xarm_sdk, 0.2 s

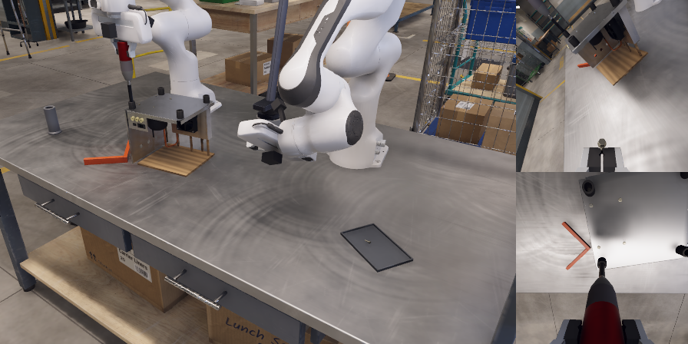R 476 -163 1111, 0 0 -100, 0 100 0, 34. L 461 265 937, 0 -92 -40, -77 25 -58, 2. Camera 1266 853 1408, -71 -51 -48, -58 81 0
right.set_servo_cartesian([476.1, -162.8, 1111.3, -179.8, 0.0, -179.9])
right.set_gripper_position(362)
left.set_servo_cartesian([460.5, 264.7, 936.7, -124.5, -45.3, -154.2])
left.set_gripper_position(18)

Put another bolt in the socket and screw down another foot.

right.set_servo_cartesian([476.0, -162.9, 1110.9, -179.7, -0.1, -179.9])
right.set_gripper_position(3)
left.set_servo_cartesian([459.9, 249.9, 942.9, -125.1, -53.4, -150.7])
left.set_gripper_position(0)
